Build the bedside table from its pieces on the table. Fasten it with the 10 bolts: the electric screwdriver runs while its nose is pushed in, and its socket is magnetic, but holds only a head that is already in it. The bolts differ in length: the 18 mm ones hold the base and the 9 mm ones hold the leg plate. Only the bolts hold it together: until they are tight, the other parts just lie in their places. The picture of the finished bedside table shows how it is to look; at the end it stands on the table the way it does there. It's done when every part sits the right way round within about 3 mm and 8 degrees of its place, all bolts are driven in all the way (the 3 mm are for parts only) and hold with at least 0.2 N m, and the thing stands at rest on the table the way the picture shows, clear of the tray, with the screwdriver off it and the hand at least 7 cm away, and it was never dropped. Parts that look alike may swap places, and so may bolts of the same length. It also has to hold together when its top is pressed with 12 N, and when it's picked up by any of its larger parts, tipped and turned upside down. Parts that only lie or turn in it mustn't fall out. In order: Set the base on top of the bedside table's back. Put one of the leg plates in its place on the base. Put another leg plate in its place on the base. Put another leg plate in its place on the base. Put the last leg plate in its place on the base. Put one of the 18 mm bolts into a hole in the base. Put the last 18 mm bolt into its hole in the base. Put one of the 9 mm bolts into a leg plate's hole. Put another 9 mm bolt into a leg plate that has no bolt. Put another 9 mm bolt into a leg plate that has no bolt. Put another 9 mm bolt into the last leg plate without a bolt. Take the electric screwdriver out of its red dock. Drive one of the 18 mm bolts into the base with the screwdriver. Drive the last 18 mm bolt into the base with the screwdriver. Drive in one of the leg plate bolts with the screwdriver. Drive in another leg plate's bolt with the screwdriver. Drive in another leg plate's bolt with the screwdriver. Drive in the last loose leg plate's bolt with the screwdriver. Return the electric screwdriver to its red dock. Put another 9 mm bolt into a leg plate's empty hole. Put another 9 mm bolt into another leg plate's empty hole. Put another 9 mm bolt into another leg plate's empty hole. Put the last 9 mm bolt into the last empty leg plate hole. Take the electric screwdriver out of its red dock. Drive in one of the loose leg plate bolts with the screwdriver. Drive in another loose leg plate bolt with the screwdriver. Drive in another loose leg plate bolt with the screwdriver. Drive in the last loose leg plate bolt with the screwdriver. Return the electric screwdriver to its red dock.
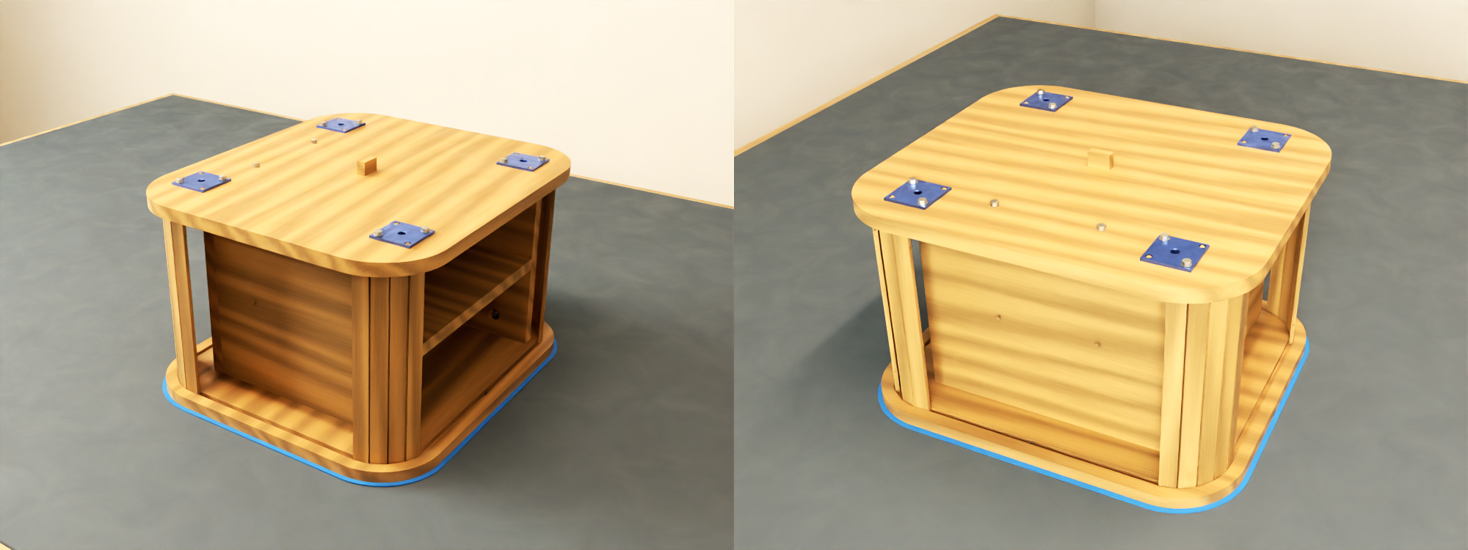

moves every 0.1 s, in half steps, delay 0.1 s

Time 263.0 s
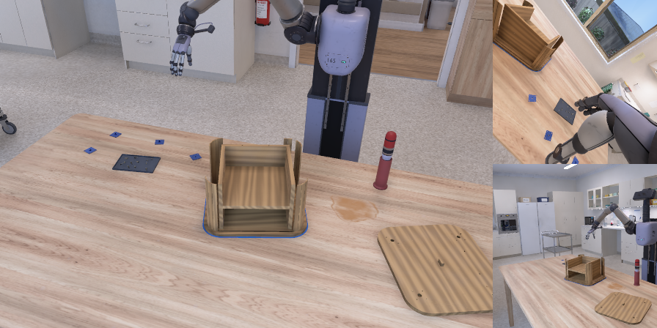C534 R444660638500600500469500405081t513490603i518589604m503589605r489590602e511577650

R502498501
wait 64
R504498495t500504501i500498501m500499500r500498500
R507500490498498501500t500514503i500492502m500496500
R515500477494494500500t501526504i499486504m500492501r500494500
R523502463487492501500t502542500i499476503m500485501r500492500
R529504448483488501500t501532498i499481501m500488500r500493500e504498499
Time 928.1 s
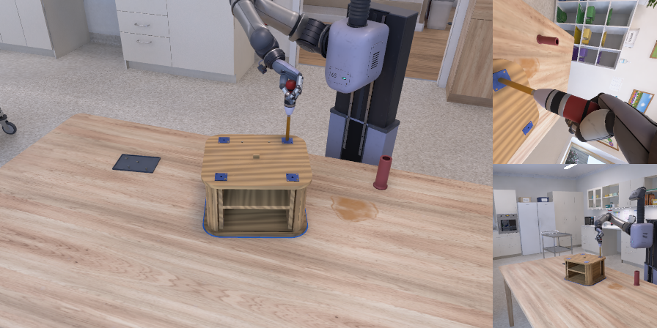C534 R531645542489567426599501486000t515543600i517547606m504536599r489540602e497601647

hold
hold
R501504498
R501500498
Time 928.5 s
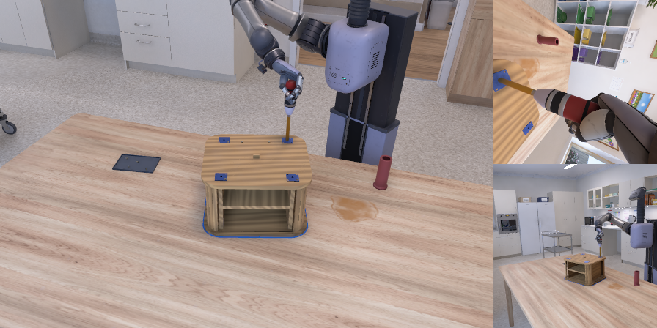C534 R531645542489567426599501486000t515543600i517547606m504536599r489540602e497601647

R500494500
R500488500
R502484499
R502480499
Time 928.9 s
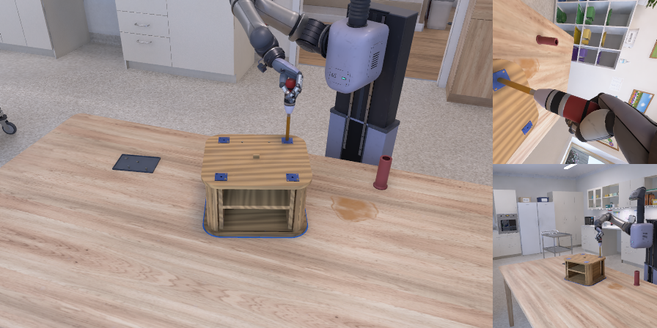C534 R531644542489567427599501486000t515543600i517547606m504536599r489540602e497600647

R505476495
R510480493500500500500
R516486486
R519492483
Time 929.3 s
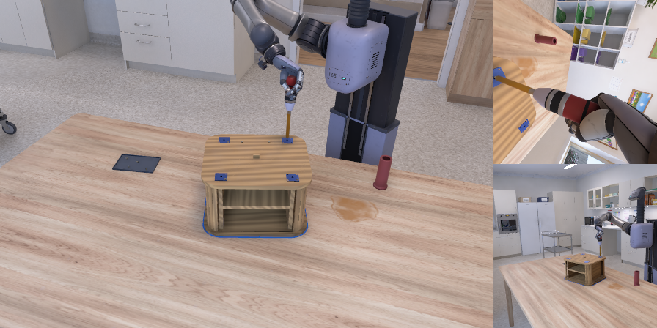C534 R531641541489567426599501486000t516543600i517547606m504536599r489540602e498599646

R517494482
R514496487
hold
Rt507523485
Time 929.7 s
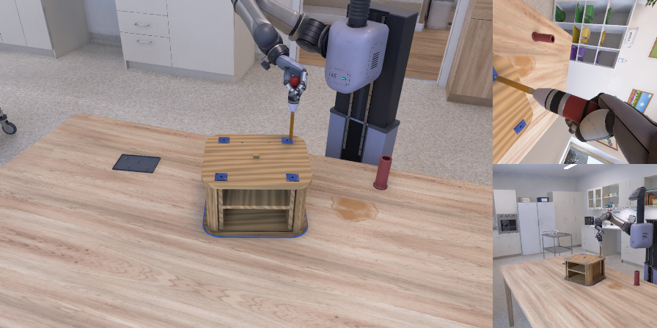C534 R533640539489567426599501486000t516543600i517547606m504536599r489540602e498598644

R504498499
hold
hold
hold
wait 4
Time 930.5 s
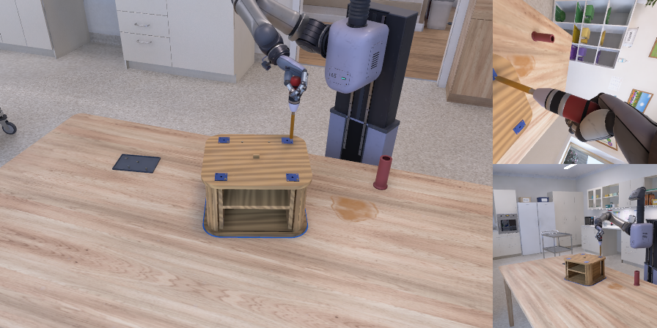C534 R534640539489567426599501486000t515543600i517547606m504536599r489540602e498598644

hold
hold
hold
hold
hold
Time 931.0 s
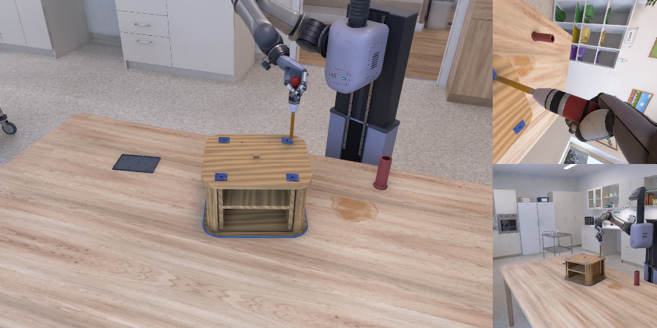C534 R534640539489567426599501486000t515543600i517547606m504536599r489540602e498598644

hold
hold
hold
hold
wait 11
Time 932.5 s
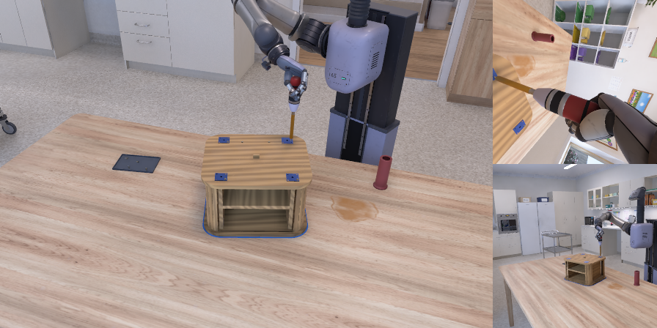C534 R534640539489567426599501486000t515543600i517547606m504536599r489540602e498598644

hold
hold
R502500501500500500500
R502500501498500499500
R504502501
